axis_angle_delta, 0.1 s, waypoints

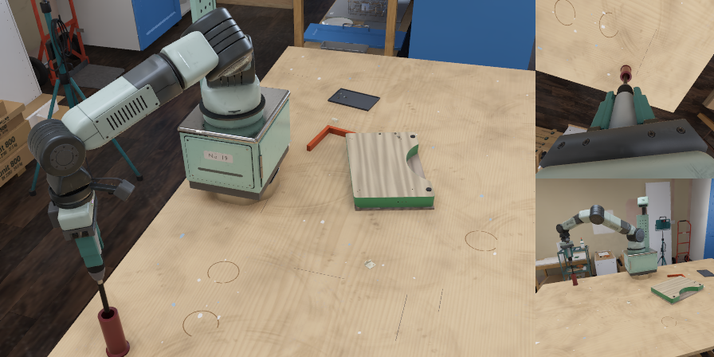R -35 -597 1026, 4 2 -100, 50 -87 0, 32. Camera 557 -1236 1749, -30 76 -58, 94 34 -5

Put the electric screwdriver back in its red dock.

position: 0.0 0.0 0.2; gripper: 0.0
